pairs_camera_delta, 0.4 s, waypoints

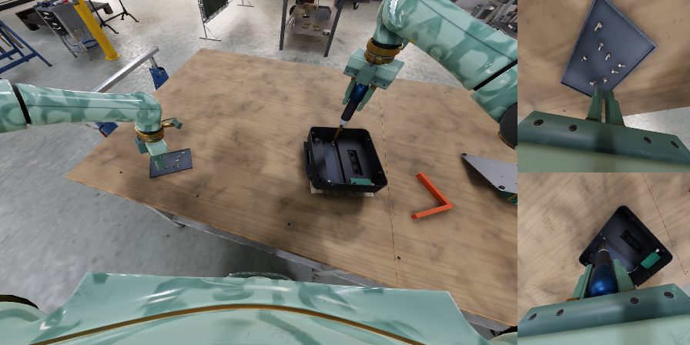R 276 -203 502, 0 53 85, 76 55 -35, 35. L -343 -28 597, -23 66 72, 61 67 -42, 8. Base. Head 3 58. Camera 530, 0 -53 -85

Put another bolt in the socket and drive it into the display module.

R: position x=+2 y=+6 z=+8 rotation rx=-0.1 ry=+0.0 rz=+0.0 grip=-9 | L: position x=+0 y=+0 z=+0 grip=+1 | base forward=+0 left=+0 turn_left=+0.0
